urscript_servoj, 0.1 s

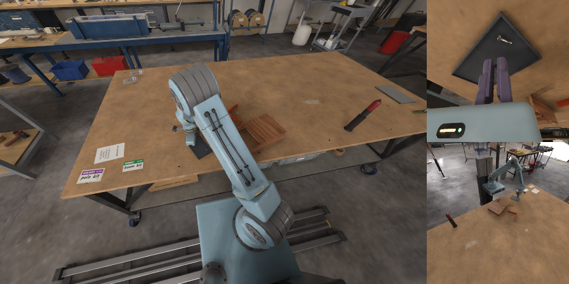R joints -33 43 -14 106 2 40 102, 523 183 36, -1 -5 -100, 98 -18 0, 6. Torso joints 455. Base. Camera 13 171 675, 60 -12 -79, -20 -98 0
servoj([-0.5684, 0.7475, -0.2451, 1.8502, 0.0292, 0.6973, 1.7817])
rq_move(234)
set_torso([0.455])
set_base([0.000, 0.000, 0.0000])

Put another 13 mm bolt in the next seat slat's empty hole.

servoj([-0.4053, 0.6581, -0.1605, 1.9607, 0.1080, 0.6100, 1.6550])
rq_move(255)
set_base([0.000, 0.000, -0.0001])
